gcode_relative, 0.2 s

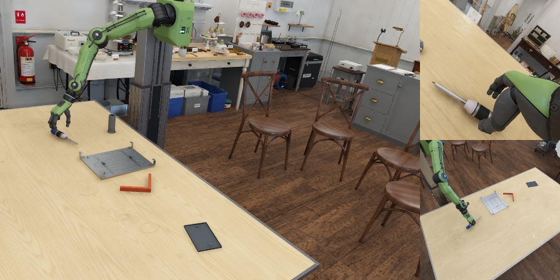R -16 -688 825, 0 2 -100, 9 -100 -2, 57, tips 15 11 125, 24 83 125, 7 83 125, -10 40 66. Base. Camera 1656 -1620 1657, -55 73 -40, 75 65 15

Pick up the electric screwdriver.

G91 G1 X0.0 Y-0.2 Z-0.7 A0.0 B0.0 C0.0 S57.7
